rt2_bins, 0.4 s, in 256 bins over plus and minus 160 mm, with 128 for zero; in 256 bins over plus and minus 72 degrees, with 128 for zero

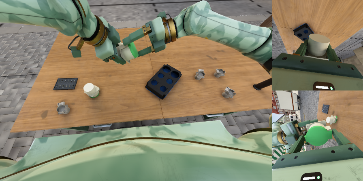R 440 -20 334, 0 91 -42, 34 -40 -85, 95. L 440 29 314, 35 -40 -85, 94 15 31, 60. Base. Camera 137 -6 574, 45 -4 -89, -9 -100 0

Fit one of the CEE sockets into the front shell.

0 128 128 128 128 128 129 89 128 128 128 128 128 128 139 128 128 128
